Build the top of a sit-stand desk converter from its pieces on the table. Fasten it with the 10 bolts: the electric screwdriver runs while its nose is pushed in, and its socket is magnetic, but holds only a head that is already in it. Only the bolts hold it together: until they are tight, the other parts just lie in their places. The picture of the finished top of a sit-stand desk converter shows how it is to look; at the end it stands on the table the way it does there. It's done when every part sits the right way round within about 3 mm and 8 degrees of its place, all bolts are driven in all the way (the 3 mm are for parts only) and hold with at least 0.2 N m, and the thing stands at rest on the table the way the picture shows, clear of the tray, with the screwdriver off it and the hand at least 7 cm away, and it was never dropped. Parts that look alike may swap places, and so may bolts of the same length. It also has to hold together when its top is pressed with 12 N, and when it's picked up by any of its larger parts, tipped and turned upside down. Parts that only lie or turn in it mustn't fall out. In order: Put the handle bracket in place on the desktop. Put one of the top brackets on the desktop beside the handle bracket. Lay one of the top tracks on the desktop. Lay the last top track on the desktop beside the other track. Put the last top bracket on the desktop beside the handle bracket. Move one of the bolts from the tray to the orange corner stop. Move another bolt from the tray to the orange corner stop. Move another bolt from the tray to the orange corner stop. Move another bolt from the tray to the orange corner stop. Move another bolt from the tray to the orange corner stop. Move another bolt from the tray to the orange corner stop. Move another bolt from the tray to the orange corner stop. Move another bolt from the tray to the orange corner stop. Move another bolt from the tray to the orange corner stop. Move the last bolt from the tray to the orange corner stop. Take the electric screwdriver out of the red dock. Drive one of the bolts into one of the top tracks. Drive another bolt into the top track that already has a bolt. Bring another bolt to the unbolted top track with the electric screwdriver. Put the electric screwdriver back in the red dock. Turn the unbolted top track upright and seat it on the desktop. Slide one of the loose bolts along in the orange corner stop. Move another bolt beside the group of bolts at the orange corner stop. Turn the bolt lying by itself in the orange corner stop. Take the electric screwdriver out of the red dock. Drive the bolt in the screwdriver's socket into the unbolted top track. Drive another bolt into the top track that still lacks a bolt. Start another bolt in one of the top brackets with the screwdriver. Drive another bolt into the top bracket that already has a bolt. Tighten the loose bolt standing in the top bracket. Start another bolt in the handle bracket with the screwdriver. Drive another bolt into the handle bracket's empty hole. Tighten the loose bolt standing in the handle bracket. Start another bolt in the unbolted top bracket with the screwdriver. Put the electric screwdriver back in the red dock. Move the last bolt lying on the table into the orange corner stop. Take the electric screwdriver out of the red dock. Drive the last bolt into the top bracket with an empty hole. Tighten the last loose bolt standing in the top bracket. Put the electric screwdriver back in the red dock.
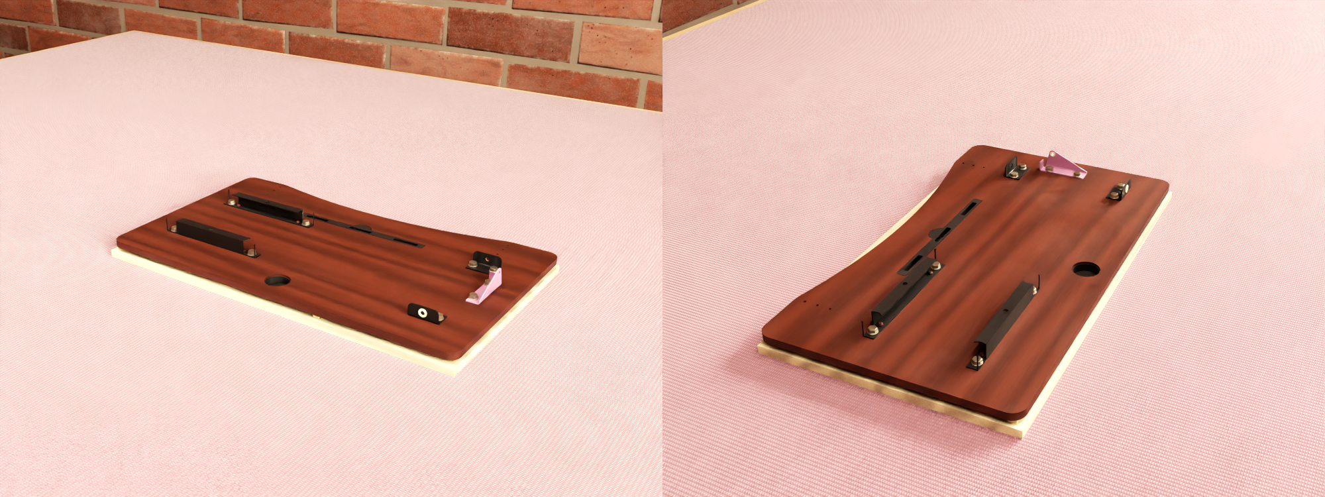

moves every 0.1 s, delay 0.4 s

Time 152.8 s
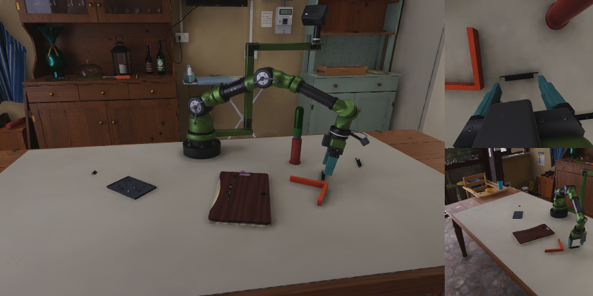C521 R597621500483598505530500596080e541541532

hold
hold
hold
hold
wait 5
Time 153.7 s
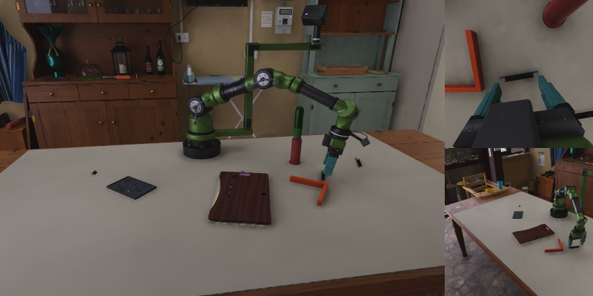C521 R597621500483598505532501595080e542542532

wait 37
R500502500
R501507500
R501509500
R501508500
R500507501500501500500
R500507501
R500507500
R500506500
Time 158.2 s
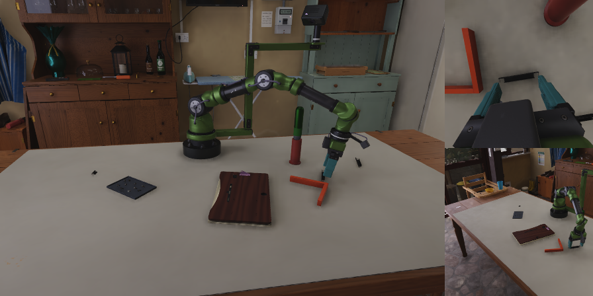C521 R598623500482598505532501595080e542544532

R500504500
hold
R500500499500500500488
hold
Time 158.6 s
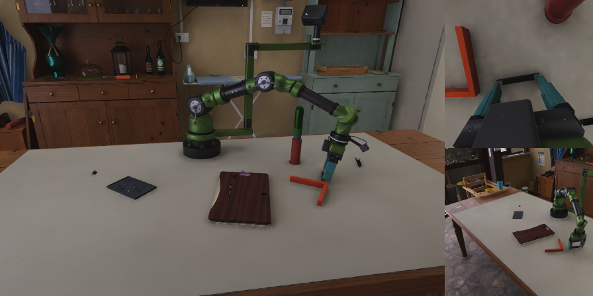C521 R598627500482598506533501594080e543545532

R500500500
hold
hold
hold
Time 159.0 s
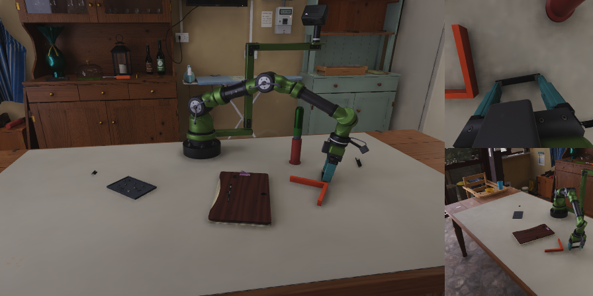C521 R598628500483598506533501594080e543546532

hold
R500500500500500500496
hold
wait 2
Re504502507
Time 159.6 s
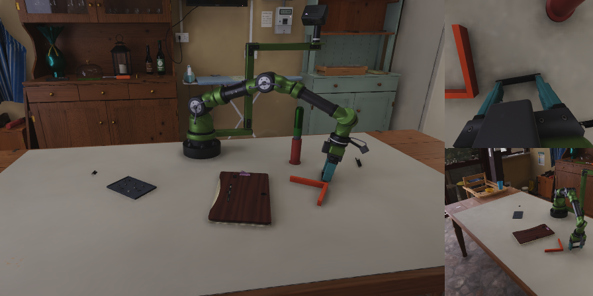C521 R598628500482598506533501594071e543546532

hold
hold
hold
hold
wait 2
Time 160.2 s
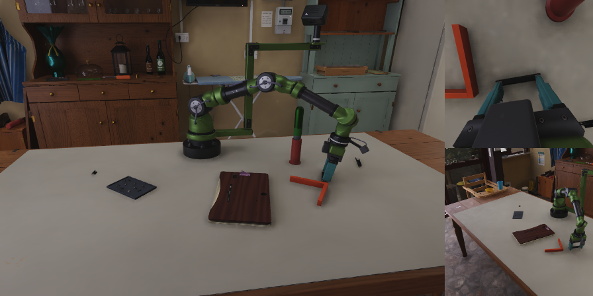C521 R598628500482598506533501594071e544546533

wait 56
R500499500
R500496500
R499491499
R495487497500500499500e491487495
R489485494499500497500
R481484489498500495500
R472485484498500493500
R465487481497500490500
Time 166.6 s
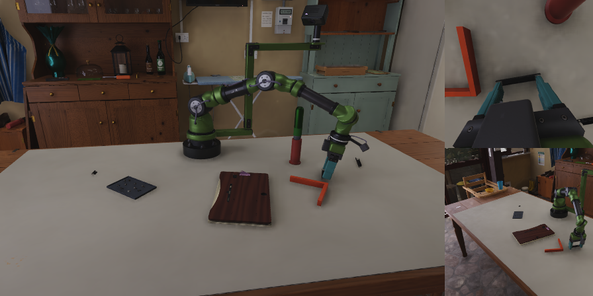C521 R597625500483598506533501594071e543545534

R461490480496500489500
R458491480496500489500
R457492480496500489500
R457493479496500489500
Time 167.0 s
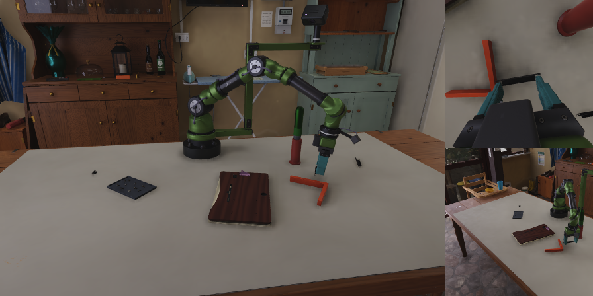C521 R587618495492600503533500594071e535531532

R456494479496500489500
R456494479496500488500
R457495478496500488500
R457497477497500489500
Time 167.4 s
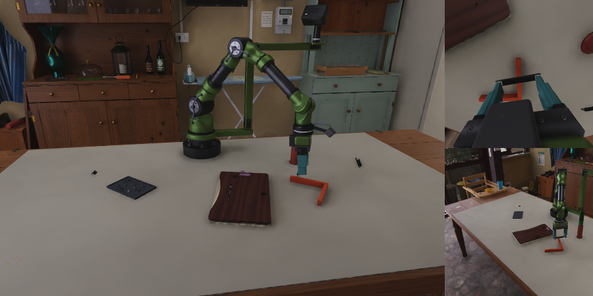C521 R569614486510599496533501594071e517515532

R456498478497500489500
R456497478496500488500
R456497478496500488500
R455497478496499488500
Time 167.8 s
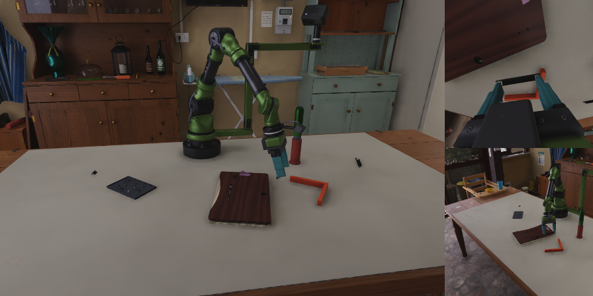C521 R549612477527596489533501594071e500507531

R455498477496499488500
R456499477496500488500
R456499477495500488500
R456500478495500488500
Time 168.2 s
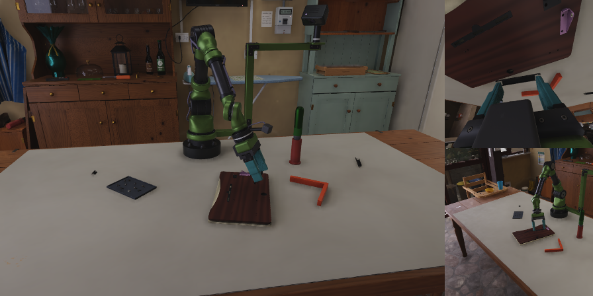C521 R530611467544588484534500594071e484506528

R456501479496500488500
R456502480496500488500e460520490
R457503479496500489500
R457504478496500489500
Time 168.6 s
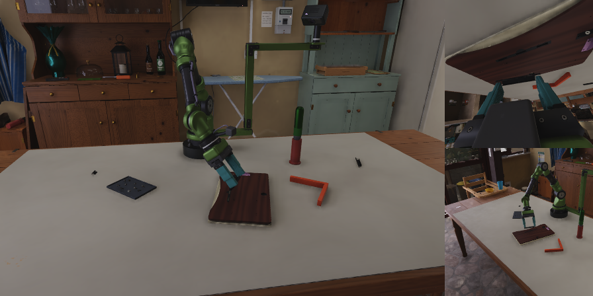C521 R510610458559578478534501594071e467509523

R457505478496500488500
R456506478495500488500
R456508478496500489500
R457509480496500489500
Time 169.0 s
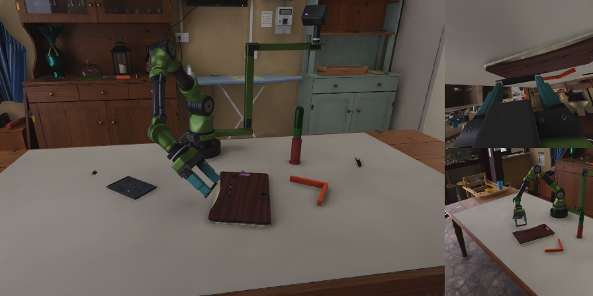C521 R491611449572565474533500594071e450517519

R460510482496501489500
R466512485497501491500
R473513488498500493500
R484512492498500496500
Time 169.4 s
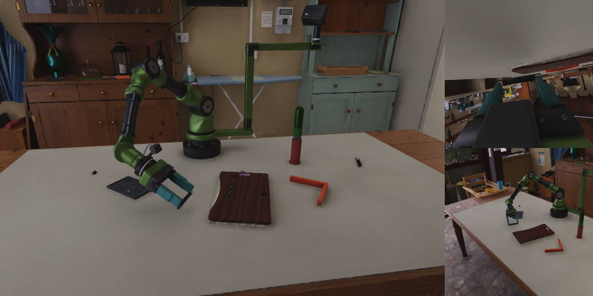C521 R471614440582549471533500594071e435532514

R493510496499501498500
R497506498
hold
hold
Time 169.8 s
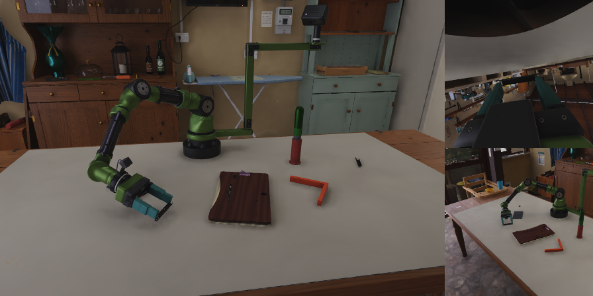C521 R457620434588537469533500594071e426550511

hold
hold
hold
hold
hold
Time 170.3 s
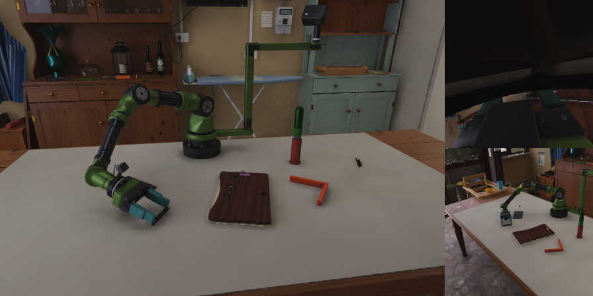C521 R456622433588536468534500594071e425554510

R500502500
R500506500
R500507500
R501506500
R501504500
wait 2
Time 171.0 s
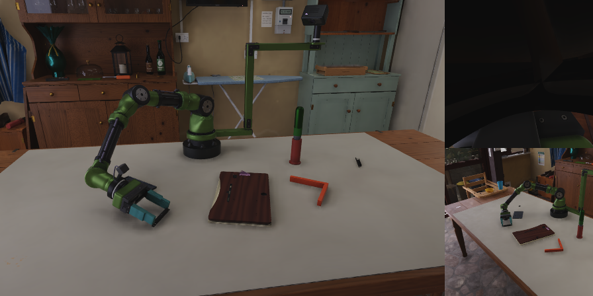C521 R456623433588536468534500594071e425555510

hold
hold
Re503500497
hold
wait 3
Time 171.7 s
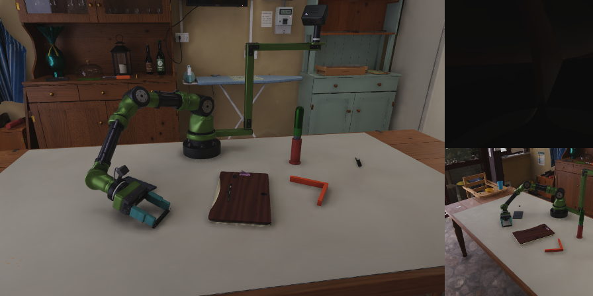C521 R456624433588535468534500594071e425556510

R500500500500500501514
R500500500500500501510
hold
hold
hold
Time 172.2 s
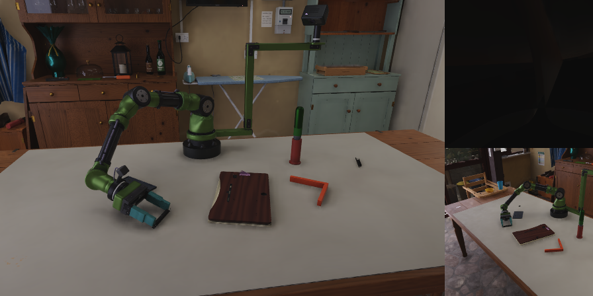C521 R456624433588535468534500594071e426556509

hold
hold
hold
hold
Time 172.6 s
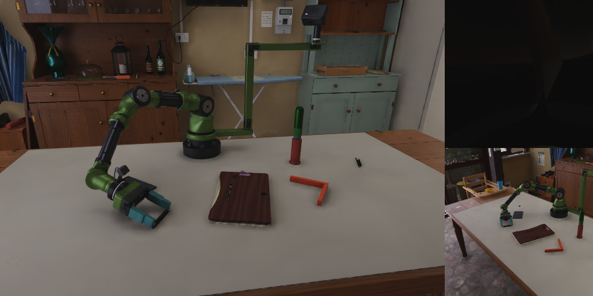C521 R456624433588536468534500594081e426555509

hold
hold
Re505499496
hold
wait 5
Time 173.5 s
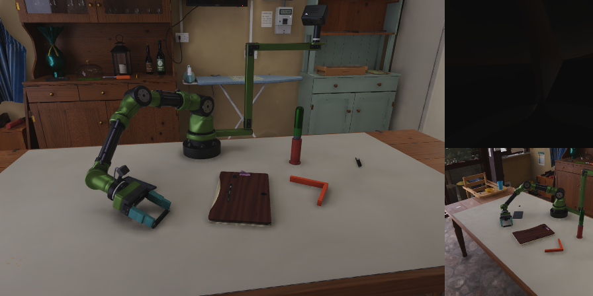C521 R456624433588536468534500594081e427555508

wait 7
R500497500
R500492500
R499489500500499500500
R499491500500497501500
R500495500501495504500
R501498500502492506500
R500499500502489508463
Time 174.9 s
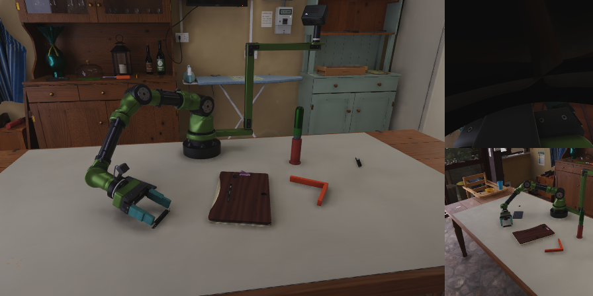C521 R456622433588536468534500594081e427554509

R500501500502487510500
R500502500502486511500
R500501500501485511500
R500501500500485511500
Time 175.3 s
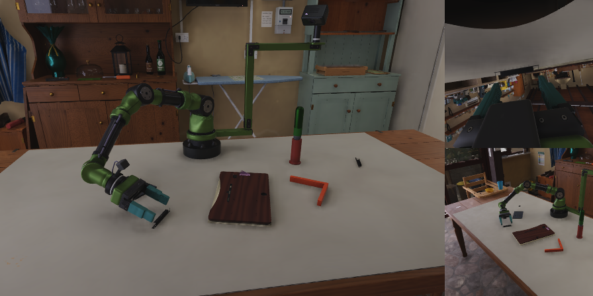C521 R456620433588543478524501597081e429553507

R501501500500485512500
R501501502499485512500
R501501504498485511500
R502500506498486511500
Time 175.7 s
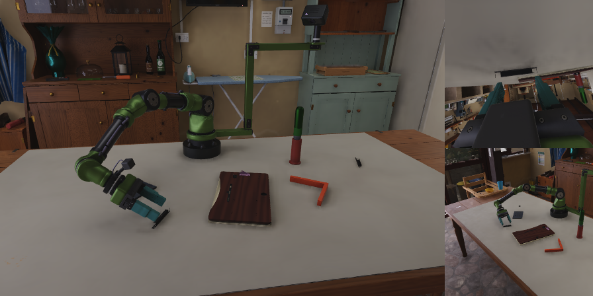C521 R456620433582557498503501600059e435556501

R502500506497486511500
R501500504496485511500
R500500502496485510500
R499501500496485510500
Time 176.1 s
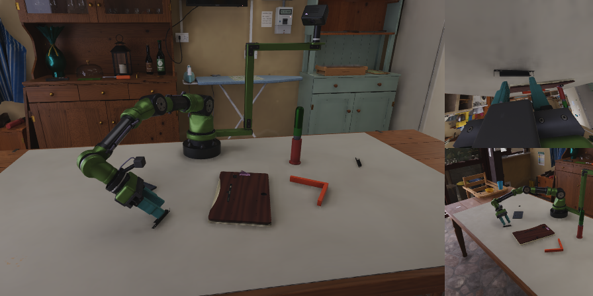C521 R456621435569571514480501598044e442559496

R499501498495485510500
R498500496494486510500
R498500495494486510500
R498501494493485509500
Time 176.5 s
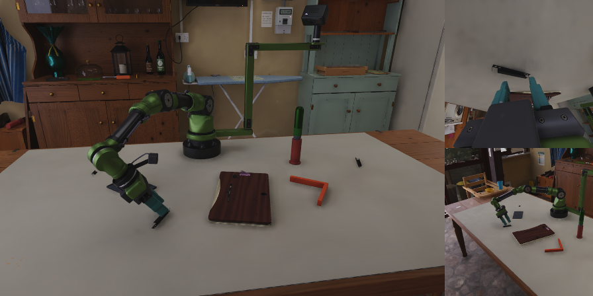C521 R456621436553582524458501591044e448555495

R499501496493485509500
R500500498492486508500
R499501500492486508500
R500501500491485507500
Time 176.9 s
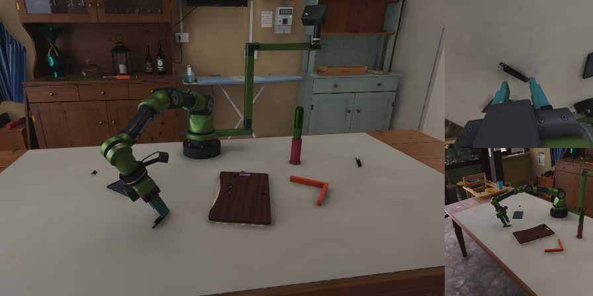C521 R455621434534591526439500579044e454553493

R501500499491485507500
R500500500491486506500
R500500500490486506500
R499500500491487505500
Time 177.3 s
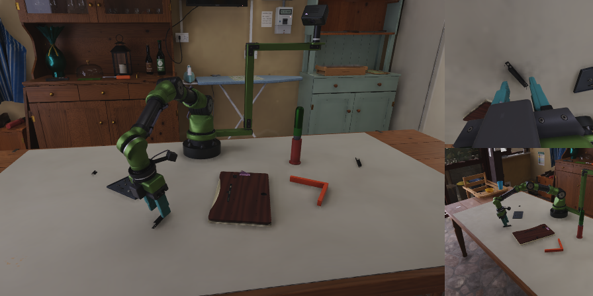C521 R455621433516597520423500563044e458545495

R500500500492489503500
R500500501494491502500
R500500501496494502500
R499500501497497501500
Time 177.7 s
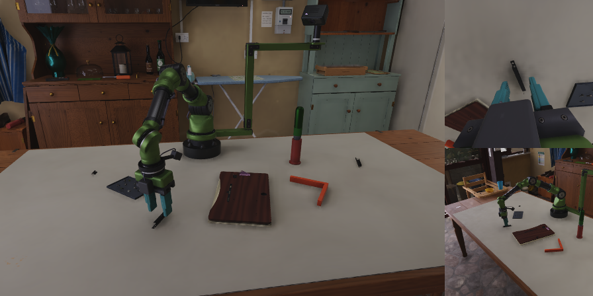C521 R455621433504600508411500545044e460535499

R500500500
hold
hold
hold
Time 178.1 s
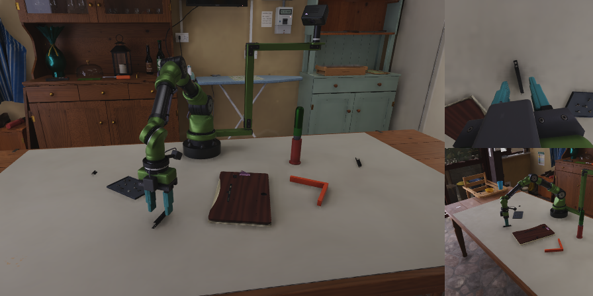C521 R455621433500600500406500534044e461530502

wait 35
R500502500500500501476
R499506500
R499509501
R499508501
R500507500
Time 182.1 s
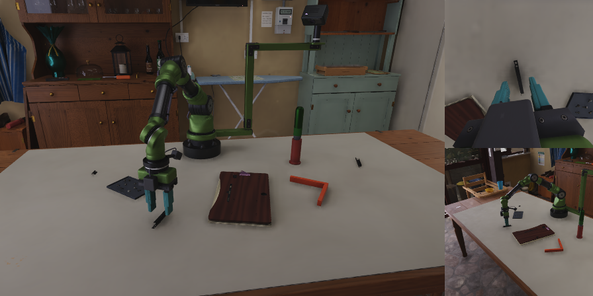C521 R455621433500600499406500533044e461529503

R500506500
R500506500
R500506500
R500504500
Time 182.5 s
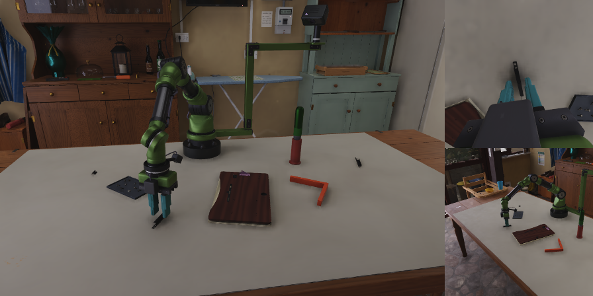C521 R455624434499600499406499533020e461530502

R500502500
R500501500500500500487
hold
hold
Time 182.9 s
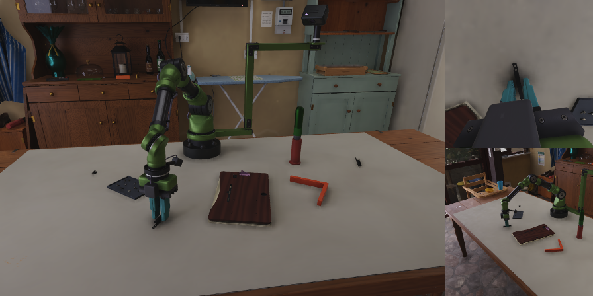C521 R455627434499600499406499533020e460531501

hold
hold
hold
hold
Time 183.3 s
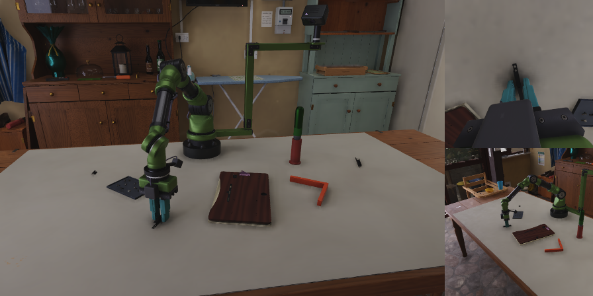C521 R455628434499600499406499533017e460532501

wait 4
Re511499498
hold
hold
hold
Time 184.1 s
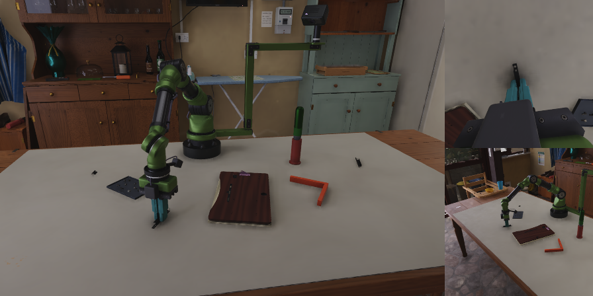C521 R455628434499600499406499533007e460532501

hold
R500496500
R500492500
R503488501
R508486501500499500500
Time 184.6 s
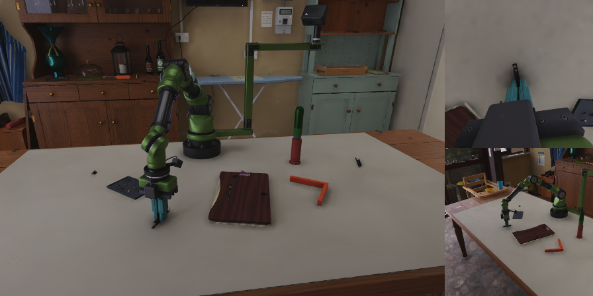C521 R455628434499600499406499533007e463531501

R518487502500498500500
R528489504500498500500
R538490505500497500500
R544492506501496499500
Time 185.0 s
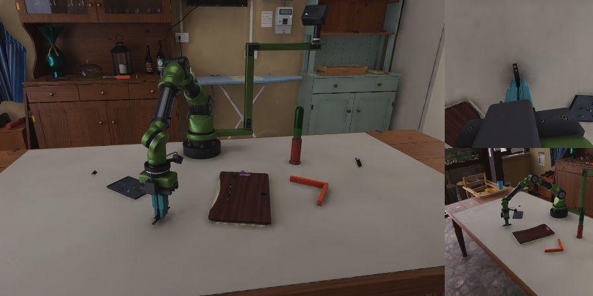C521 R456624434499600499406499533007e464530502

R547494506501496499500
R547495506500496500500
R547497506500496500500
R547499507500496500500
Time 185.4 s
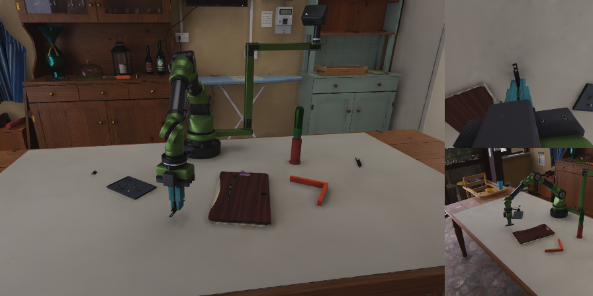C521 R470619435499600499404500529007e469525504

R548500507500496500500
R548501507500495500500
R547502506500495500500
R545503505500496499500
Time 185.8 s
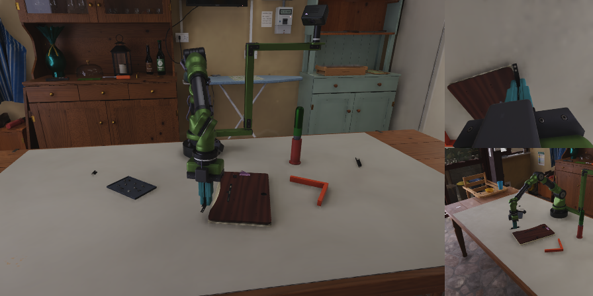C521 R491617438500600500403500523007e478523505

R539504504500497499500
R531504503500498500500
R521505503500498500500
R513506502
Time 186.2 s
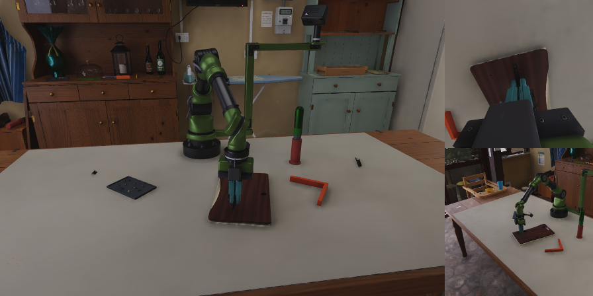C521 R512618440499600500401500516007e488524505

R506504501
hold
hold
hold
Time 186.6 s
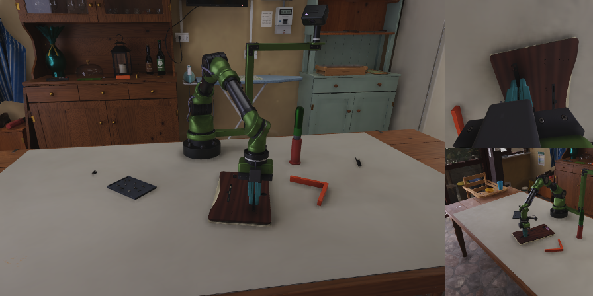C521 R524620441500600500401500513007e494527504

R500500500
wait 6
R501504501
R502507502
R502507501
R500505500
R500504500
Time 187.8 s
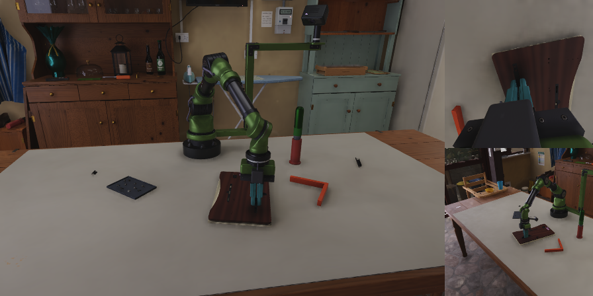C521 R525621442500600500401500513007e495527504

R500503500
R500502500
hold
hold
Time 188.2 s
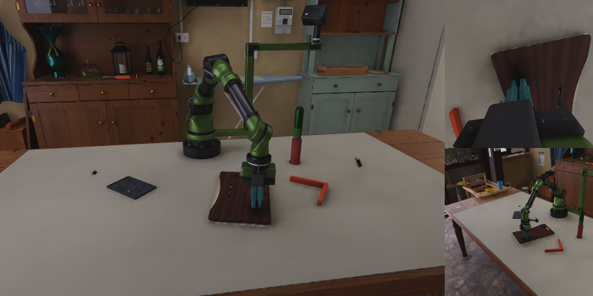C521 R525623442500600500401500513007e496528503

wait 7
R500501500500499500507
hold
hold
hold
hold
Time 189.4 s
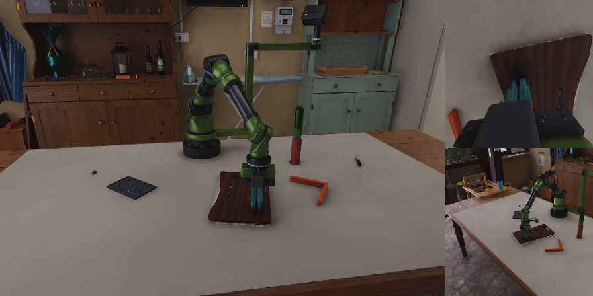C521 R525624442500600499401500513007e496529503

R500496500
R500491500500500500536
R500487500
R500485500
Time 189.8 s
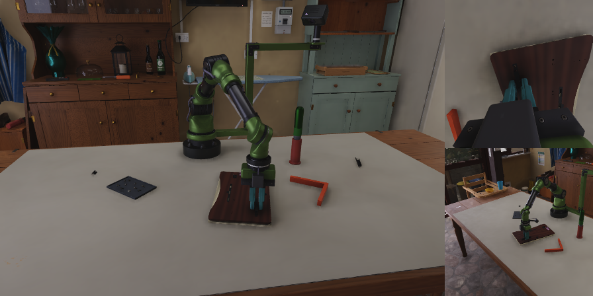C521 R525624442500600499401500512014e496529503

R500486500
R500488500
R500492500
hold
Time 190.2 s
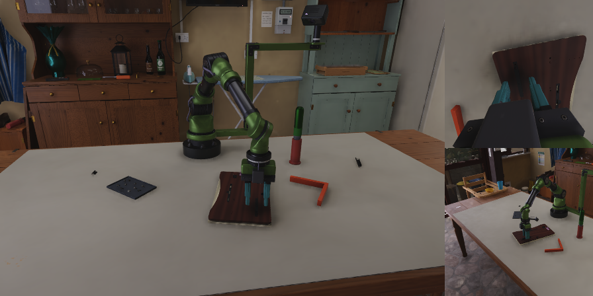C521 R525620442500600499401500512049e495527504

hold
hold
Re507500502
hold
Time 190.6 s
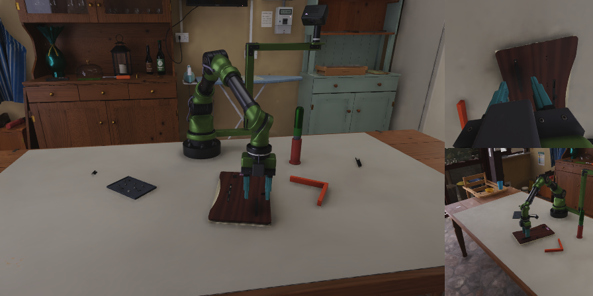C521 R525616442500600499401500512050e495525506

hold
hold
hold
hold
hold
